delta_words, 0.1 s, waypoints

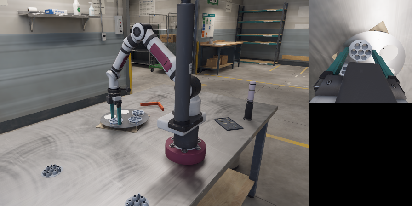R -207 464 1067, -1 100 0, -56 -1 83, 74. Camera 510, 0 33 94, 100 1 0

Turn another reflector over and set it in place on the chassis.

R down 2 tipaway 0 close 6
